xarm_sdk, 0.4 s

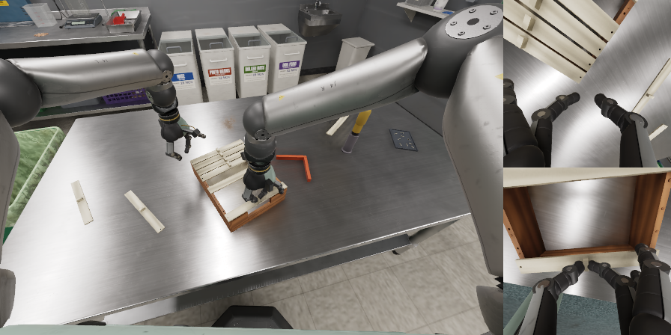R 483 -11 100, 0 -1 -100, 57 -82 1, 2, tips 0 -12 144, 23 78 145, 0 8 146, -23 77 145. L 644 264 133, -1 1 -100, -91 42 1, 22, tips 0 20 145, 23 -102 129, 0 -19 146, -23 -102 130. Base. Camera 135 3 639, 66 1 -75, 2 -100 0
right.set_servo_cartesian([482.8, -11.4, 100.1, 179.7, 0.2, 34.8])
right.set_gripper_position(15)
right.move_thumb(0.0, -12.4, 144.3)
right.move_index(23.0, 78.3, 145.3)
right.move_middle(0.0, 7.5, 145.9)
right.move_ring(-23.0, 77.2, 145.2)
left.set_servo_cartesian([644.3, 263.8, 133.3, 179.4, 0.1, -115.0])
left.set_gripper_position(145)
left.move_thumb(0.0, 20.5, 144.9)
left.move_index(23.0, -102.4, 129.1)
left.move_middle(0.0, -18.8, 146.4)
left.move_ring(-23.0, -102.3, 129.5)
base.move(0.0, 0.0, 0.0)

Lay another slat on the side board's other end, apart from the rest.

right.set_servo_cartesian([482.4, -11.4, 95.4, 179.7, 0.1, 34.8])
right.set_gripper_position(0)
right.move_thumb(0.0, -0.7, 139.0)
right.move_index(23.0, 78.2, 145.4)
right.move_middle(0.0, -9.1, 137.0)
right.move_ring(-23.0, 77.9, 145.1)
left.set_servo_cartesian([644.2, 263.6, 133.5, 179.4, 0.2, -115.0])
left.set_gripper_position(144)
left.move_thumb(0.0, 19.7, 145.0)
left.move_index(23.0, -102.4, 129.0)
left.move_middle(0.0, -18.6, 146.4)
left.move_ring(-23.0, -102.3, 129.8)
